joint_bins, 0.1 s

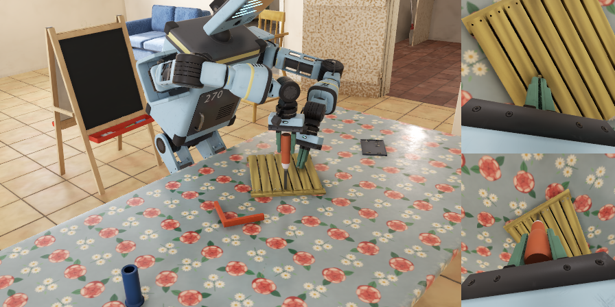R joints 139 25 -117 90 -70 73 117, 546 -129 170, -1 1 -100, -87 -50 0, 34. L joints 104 30 -96 100 -98 55 -16, 490 28 30, 4 -42 -91, -100 -9 0, 3. Torso joints 389. Base. Camera 1414 -1212 810, -66 62 -43, 70 71 -4

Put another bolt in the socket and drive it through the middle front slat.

130 128 129 128 129 130 128 0 128 128 128 128 128 128 128 13 128 128 128 128
